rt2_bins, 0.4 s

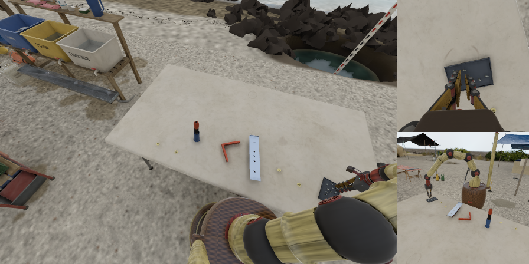R 343 -563 59, 0 0 -100, -80 60 0, 10. Base. Camera 44 195 947, 52 9 -85, 16 -99 0

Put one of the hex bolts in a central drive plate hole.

0 125 128 128 128 127 185 235 128 128 128
